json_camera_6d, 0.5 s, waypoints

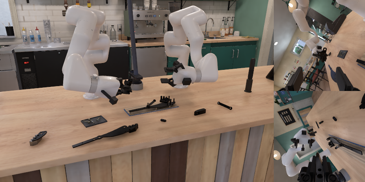R -55 -7 1032, 87 13 47, -39 76 51, 13. L 150 -80 1113, -98 1 -22, -15 67 73, 70. Camera 1268, -1 -95 -32
{"right": {"position": [-0.055, -0.007, 1.032], "rotation": [0.294, 0.632, -0.717, -0.389, 0.765, 0.514], "gripper": 0.013}, "left": {"position": [0.150, -0.080, 1.113], "rotation": [-0.153, -0.743, 0.651, -0.152, 0.669, 0.728], "gripper": 0.070}}

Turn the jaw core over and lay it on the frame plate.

{"right": {"position": [0.040, -0.025, 1.066], "rotation": [0.355, 0.731, -0.583, -0.216, 0.671, 0.709], "gripper": 0.000}, "left": {"position": [0.150, -0.080, 1.113], "rotation": [-0.153, -0.743, 0.651, -0.152, 0.669, 0.728], "gripper": 0.070}}
